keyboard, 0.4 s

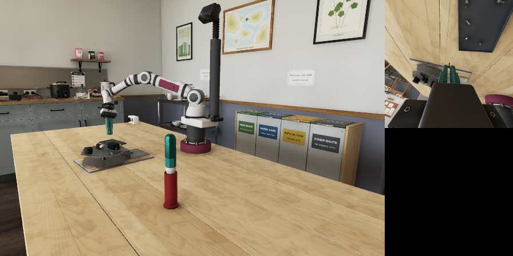R -464 289 1342, 17 84 -51, 77 21 61, 6. Camera 377, 0 19 98, 100 -1 0

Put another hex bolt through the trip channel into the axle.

> d1 r12 s87 k22 e13 l15 x2
